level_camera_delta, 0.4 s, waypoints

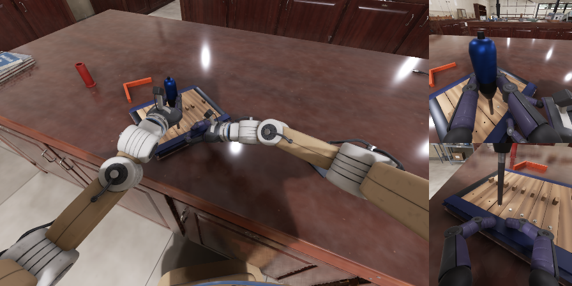R -91 500 471, -83 40 40, 43 0 90, 14, tips 0 -16 130, 0 15 131. L -106 366 488, 24 19 95, 97 -4 -24, 14, tips 0 -9 150, 0 -39 157. Base. Head -8 50. Camera 534, 0 77 64, 100 0 0

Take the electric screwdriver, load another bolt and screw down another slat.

R500500500499501499501t500500501i500500500 L500506500499500500487t503451459i498567481 B500500500 E500500
